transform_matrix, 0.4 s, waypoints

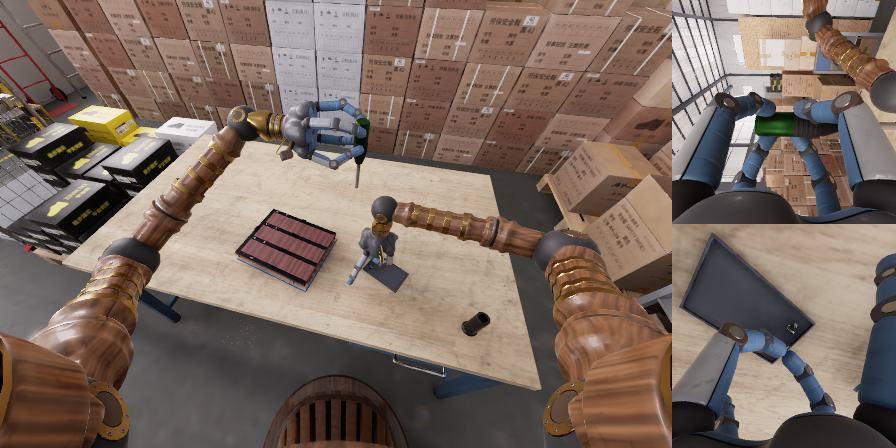R 606 -145 26, 0 0 -100, 70 71 0, 0, tips 0 -9 163, 134 0 167, 0 10 162, -140 0 163. L 637 -54 527, -18 -98 -1, -71 14 -69, 39, tips 0 31 176, 30 2 177, -1 -28 176, -28 -2 176. Base. Head 0 50. Camera 115 0 834, 64 0 -77, 0 -100 0
right matrix: -0.712 0.703 -0.002 0.606 0.703 0.712 0.000 -0.145 0.001 -0.001 -1.000 0.026; gripper: 0.000; thumb: 0.000 -0.009 0.163; index: 0.134 0.000 0.167; middle: 0.000 0.010 0.162; ring: -0.140 0.000 0.163
left matrix: -0.685 -0.707 -0.178 0.637 0.116 0.136 -0.984 -0.054 0.719 -0.694 -0.011 0.527; gripper: 0.039; thumb: 0.000 0.031 0.176; index: 0.030 0.002 0.177; middle: -0.001 -0.028 0.176; ring: -0.028 -0.002 0.176
base: 0.000 0.000 0.000
head: 0.001 0.874

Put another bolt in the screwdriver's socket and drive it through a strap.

right matrix: -0.402 0.915 0.005 0.600 0.915 0.402 0.001 -0.151 -0.001 0.005 -1.000 0.021; thumb: 0.000 -0.007 0.161; middle: 0.000 0.008 0.161
left matrix: -0.685 -0.707 -0.178 0.636 0.117 0.135 -0.984 -0.054 0.719 -0.695 -0.010 0.528; gripper: 0.024; thumb: -0.003 0.010 0.165; index: -0.001 -0.018 0.156; middle: 0.017 0.004 0.156; ring: 0.002 0.017 0.157
head: -0.002 0.875
